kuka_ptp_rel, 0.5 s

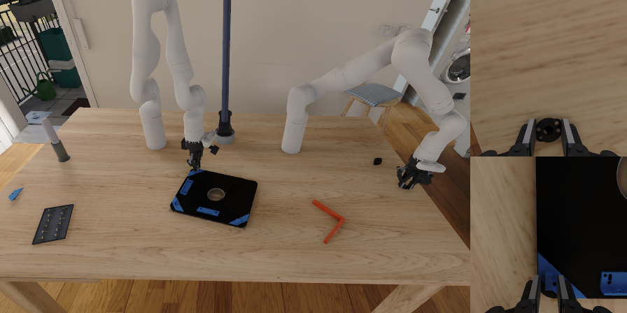R joints 42 28 -7 132 9 20 18, 263 -108 54, 0 0 -100, 97 -25 0, 18. L joints -41 49 31 94 -32 47 98, 316 771 30, 0 0 -100, -20 -98 0, 27. Camera 1072 28 783, -77 2 -64, 0 100 4

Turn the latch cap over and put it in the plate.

R: PTP_REL {A1 -15.75, A2 -9.76, A3 -8.63, A4 -1.75, A5 -10.39, A6 7.40, A7 13.87}
R: GRIP(22.8)
L: PTP_REL {A1 3.19, A2 -6.19, A3 2.52, A4 -1.94, A5 3.87, A6 11.77, A7 -7.67}
L: GRIP(0.0)
